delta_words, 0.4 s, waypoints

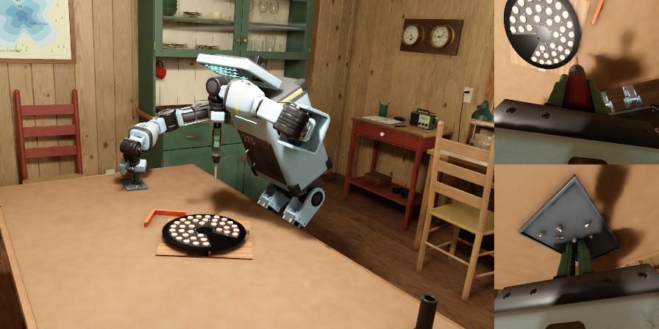R -476 700 1958, -1 90 44, -100 -1 -2, 7. L -88 404 1596, 0 100 0, -6 0 100, 32. Base. Camera 719, 2 29 96, 100 -6 0

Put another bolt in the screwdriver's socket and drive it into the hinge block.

R right 1 down 2 near 1 tipaway 0 close 7 L up 1 close 32
